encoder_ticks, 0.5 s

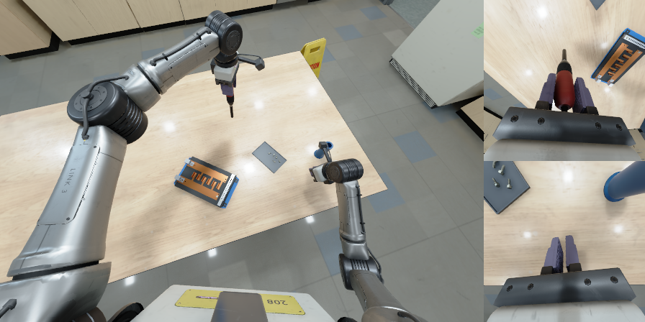R joints 3 23 -3 115 29 -97 -12, 441 -297 77, 28 13 -95, 44 -90 0, 9. L joints 87 12 -84 58 85 -93 -55, 662 72 302, 0 -1 -100, -98 19 0, 30. Torso joints 376. Base. Camera 216 3 739, 36 2 -93, 5 -100 0
2085,2305,2016,3354,2381,939,1915,9,3041,2188,1092,2712,3016,989,1418,30,376,0,0,2048

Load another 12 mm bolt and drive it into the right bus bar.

2084,2305,2018,3355,2382,940,1914,19,3042,2187,1092,2710,3016,988,1418,0,376,0,0,2212
